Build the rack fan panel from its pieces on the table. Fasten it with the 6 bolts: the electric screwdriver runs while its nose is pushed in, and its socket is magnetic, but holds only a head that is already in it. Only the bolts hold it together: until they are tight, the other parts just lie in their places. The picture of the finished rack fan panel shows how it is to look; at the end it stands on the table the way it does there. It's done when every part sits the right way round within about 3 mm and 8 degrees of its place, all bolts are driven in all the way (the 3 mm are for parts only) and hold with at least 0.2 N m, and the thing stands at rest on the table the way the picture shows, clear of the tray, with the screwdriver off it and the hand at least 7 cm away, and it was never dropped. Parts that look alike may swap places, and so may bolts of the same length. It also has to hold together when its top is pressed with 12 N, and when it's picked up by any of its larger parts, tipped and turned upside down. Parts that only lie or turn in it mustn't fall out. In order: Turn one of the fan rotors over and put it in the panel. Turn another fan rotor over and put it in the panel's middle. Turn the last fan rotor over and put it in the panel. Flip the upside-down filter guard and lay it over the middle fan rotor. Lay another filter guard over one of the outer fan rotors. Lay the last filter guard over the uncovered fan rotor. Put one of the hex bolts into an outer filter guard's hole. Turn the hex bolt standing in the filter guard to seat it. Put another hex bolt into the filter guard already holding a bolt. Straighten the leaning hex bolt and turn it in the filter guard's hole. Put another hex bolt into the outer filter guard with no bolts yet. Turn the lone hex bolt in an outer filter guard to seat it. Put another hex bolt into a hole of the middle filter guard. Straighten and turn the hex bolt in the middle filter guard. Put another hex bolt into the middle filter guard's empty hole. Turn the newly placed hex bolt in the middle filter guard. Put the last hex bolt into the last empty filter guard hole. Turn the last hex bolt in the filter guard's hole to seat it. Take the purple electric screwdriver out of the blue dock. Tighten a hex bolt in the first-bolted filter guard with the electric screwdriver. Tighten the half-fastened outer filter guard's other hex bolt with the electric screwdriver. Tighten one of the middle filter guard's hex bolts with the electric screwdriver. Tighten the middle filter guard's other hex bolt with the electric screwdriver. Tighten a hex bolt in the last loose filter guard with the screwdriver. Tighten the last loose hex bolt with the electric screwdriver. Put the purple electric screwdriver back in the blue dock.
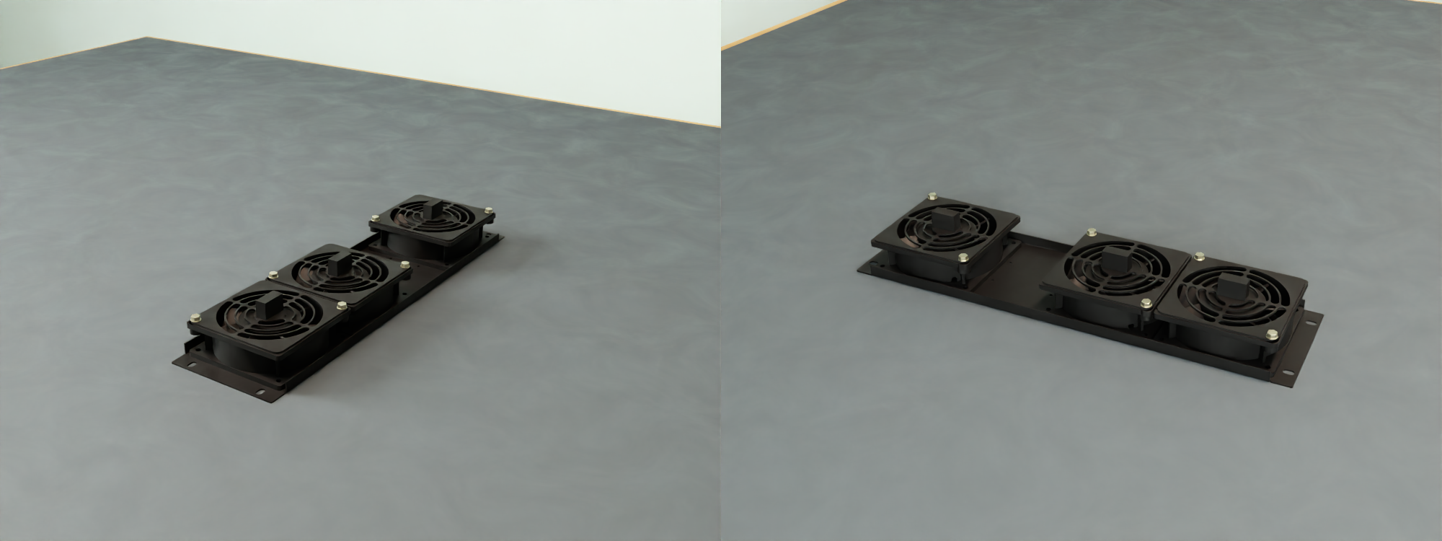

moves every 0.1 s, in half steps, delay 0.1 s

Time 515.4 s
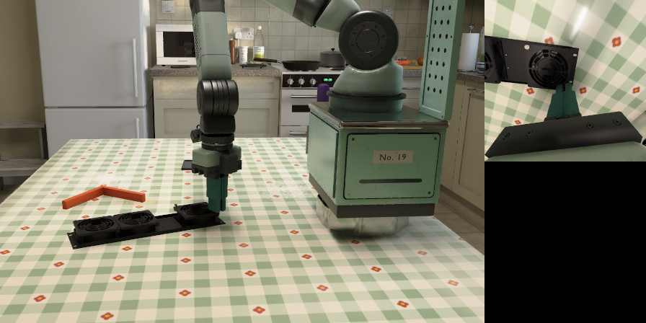C515 R489593501500600500580500560004e488462539

hold
R498500501500502500514
R498500501500502500511
hold
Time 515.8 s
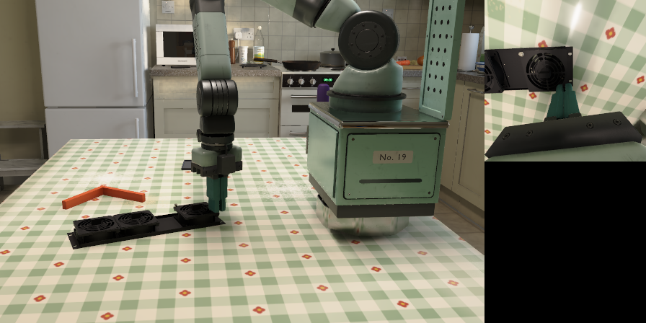C515 R489593501500600500583500556004e488462539

hold
hold
hold
hold
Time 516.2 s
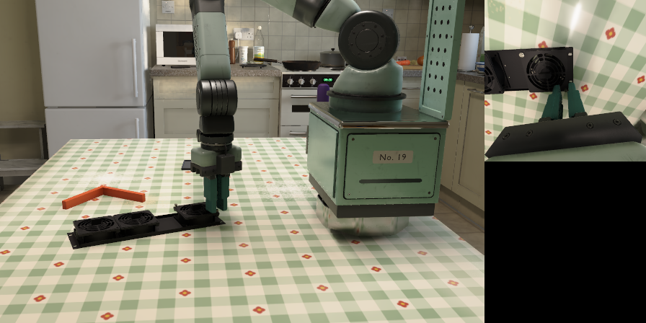C515 R489593501500600500583500556015e488462539

hold
hold
Re501478455
hold
hold
